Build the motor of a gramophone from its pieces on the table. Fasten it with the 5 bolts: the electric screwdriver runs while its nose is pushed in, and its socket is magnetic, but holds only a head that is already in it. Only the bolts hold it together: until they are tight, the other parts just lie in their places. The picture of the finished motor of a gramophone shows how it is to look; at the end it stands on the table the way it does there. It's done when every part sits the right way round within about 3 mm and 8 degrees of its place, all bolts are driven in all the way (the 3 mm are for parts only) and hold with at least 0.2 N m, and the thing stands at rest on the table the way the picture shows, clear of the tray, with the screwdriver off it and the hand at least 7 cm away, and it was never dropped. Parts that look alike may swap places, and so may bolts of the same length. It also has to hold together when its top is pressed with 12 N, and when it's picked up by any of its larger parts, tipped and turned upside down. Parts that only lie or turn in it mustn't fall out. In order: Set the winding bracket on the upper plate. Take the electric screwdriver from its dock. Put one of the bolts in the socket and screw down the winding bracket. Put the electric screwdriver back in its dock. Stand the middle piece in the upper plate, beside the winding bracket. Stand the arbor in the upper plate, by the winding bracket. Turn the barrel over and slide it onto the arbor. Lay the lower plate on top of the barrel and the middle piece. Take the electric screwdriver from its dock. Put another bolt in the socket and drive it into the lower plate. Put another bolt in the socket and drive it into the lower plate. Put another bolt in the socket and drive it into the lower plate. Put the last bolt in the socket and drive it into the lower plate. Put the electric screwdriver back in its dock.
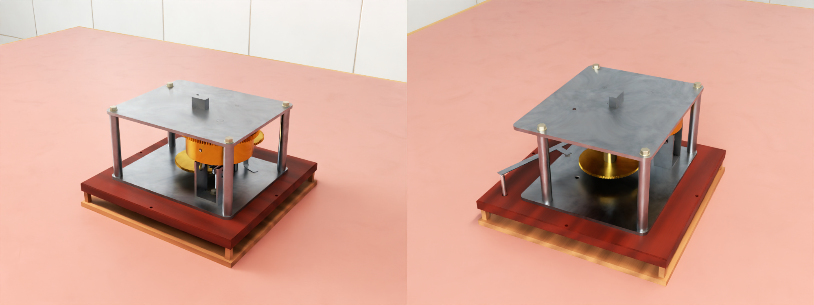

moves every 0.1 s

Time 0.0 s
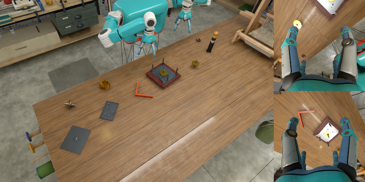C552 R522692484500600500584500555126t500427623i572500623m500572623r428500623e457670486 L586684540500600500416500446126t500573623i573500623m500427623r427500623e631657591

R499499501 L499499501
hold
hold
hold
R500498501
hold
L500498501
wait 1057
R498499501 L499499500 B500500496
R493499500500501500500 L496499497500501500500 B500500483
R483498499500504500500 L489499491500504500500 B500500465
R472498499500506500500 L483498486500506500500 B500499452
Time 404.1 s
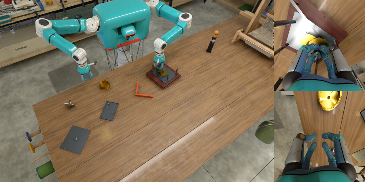C552 R412740465500600500475500403024t500481623i519500623m500519623r481500623e354663501 L547747499507600496412504453009t500507622i510500622m500485623r492500620e593680553

Lt500501500i501500500m500500499r500500499
L501499501t500502500i503500500m500498500r498500500
Lt500503500m500497500
Li502500500r498500500
Lt500501500m500501500
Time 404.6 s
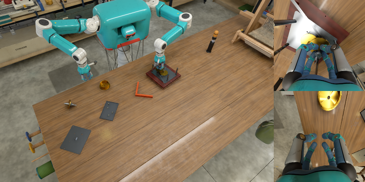C552 R412740465500600500475500403024t500481623i519500623m500519623r481500623e354663501 L548748499507600496412504453015t500511622i512500622m500482623r488500620e593680553

L499498501m500503500
L499496501
L499494501t500502500i502500500r500500501
L499490501t500503501i502500501m500500501r498500502
L499487501t500506501i505500501m500497500r496500502
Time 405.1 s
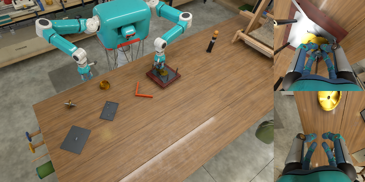C552 R412740465500600500475500403024t500481623i519500623m500519623r481500623e354663501 L548746499507600496412504453015t500513622i514500622m500485623r487500621e593679553

L499485500t500506501i505500501m500495500r493500502
L499484500m500496500r493500502
L500480500t500509500i509500500m500491500r489500501
L500477500501500501500t500504500i504500500m500497500r496500500
L499481501t500509500i509500500m500492500r492500500
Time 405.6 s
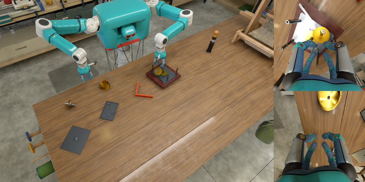C552 R412740465500600500475500403024t500481623i519500623m500519623r481500623e354663501 L547736499506600496412504453032t500523623i522500623m500477623r477500623e593675554

L499486501500500500500
L499491500
Li503500500
hold
L500499501
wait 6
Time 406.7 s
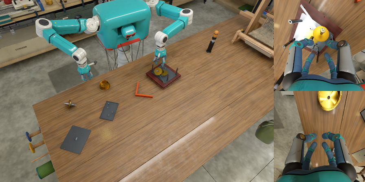C552 R412740465500600500475500403024t500481623i519500623m500519623r481500623e354663501 L547733499506600496412504453043t500529623i529500623m500472623r471500623e593673554

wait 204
B500500499
R497498502500501500500 L498498499 B500500492
R491498505500502500500 L493498495500502500500 B500500479
R482498510500504500500 L486498491500504500500 B500500463
R476499514500505500500 L481498488500506500500 B500499451
